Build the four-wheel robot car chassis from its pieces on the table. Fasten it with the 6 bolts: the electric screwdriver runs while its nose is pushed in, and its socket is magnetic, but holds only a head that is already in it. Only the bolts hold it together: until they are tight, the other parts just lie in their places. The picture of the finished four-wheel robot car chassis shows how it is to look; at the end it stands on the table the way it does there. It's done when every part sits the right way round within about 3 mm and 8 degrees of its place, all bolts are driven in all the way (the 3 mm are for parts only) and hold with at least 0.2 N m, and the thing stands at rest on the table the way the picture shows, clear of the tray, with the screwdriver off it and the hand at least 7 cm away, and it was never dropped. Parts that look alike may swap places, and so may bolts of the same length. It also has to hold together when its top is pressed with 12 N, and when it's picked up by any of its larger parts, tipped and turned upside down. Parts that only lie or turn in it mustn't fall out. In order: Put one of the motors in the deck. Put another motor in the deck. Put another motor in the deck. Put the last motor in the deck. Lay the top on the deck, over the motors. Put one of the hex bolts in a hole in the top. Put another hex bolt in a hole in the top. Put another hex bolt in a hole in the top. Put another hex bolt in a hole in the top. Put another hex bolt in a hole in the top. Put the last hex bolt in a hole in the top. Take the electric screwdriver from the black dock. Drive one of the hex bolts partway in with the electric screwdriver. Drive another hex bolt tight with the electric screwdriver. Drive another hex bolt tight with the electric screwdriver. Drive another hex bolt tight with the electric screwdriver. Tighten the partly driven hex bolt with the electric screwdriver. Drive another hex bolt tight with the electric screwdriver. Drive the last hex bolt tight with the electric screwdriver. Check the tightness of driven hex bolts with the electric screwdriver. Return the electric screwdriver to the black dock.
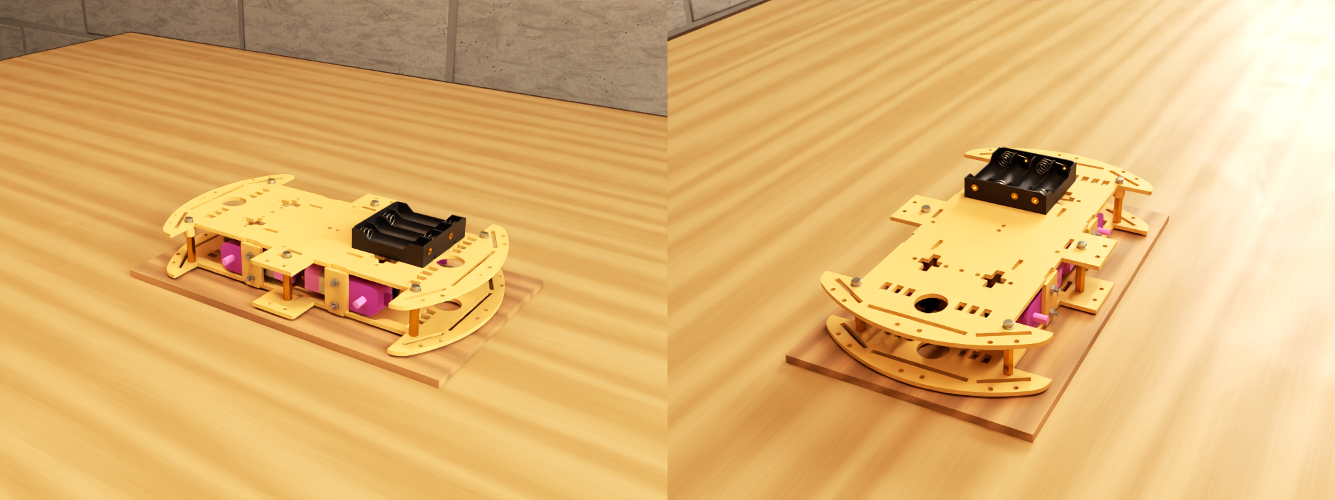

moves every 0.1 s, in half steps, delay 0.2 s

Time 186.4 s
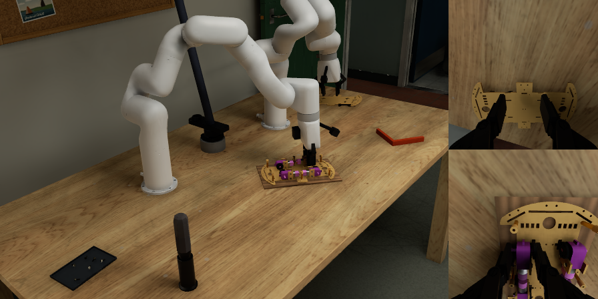C526 R565697625505600502511501401036e472581632 L611687768509599495410510542054e566581683

R501502502
R501502502
R500502500
hold
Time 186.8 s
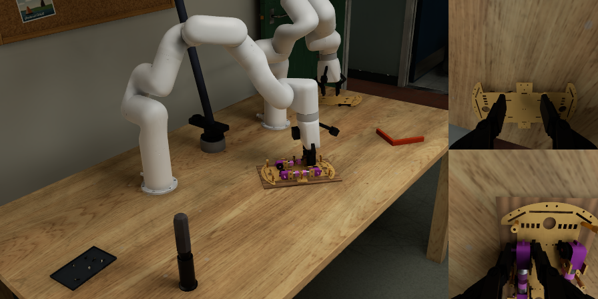C526 R565697625506600502512501401036e472581632 L611687768509599495410510542054e566581683

R497498500
hold
hold
hold
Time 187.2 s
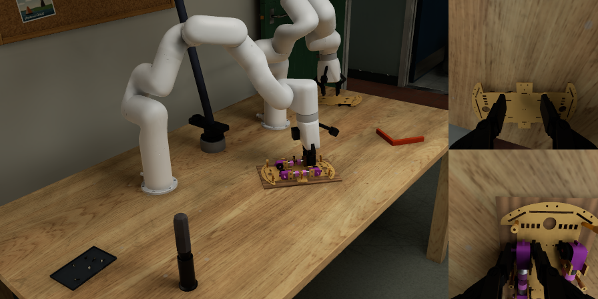C526 R564697625507600502512501401036e471581632 L611687768509599495410510542054e566581683

R500500500
hold
R502500499
hold
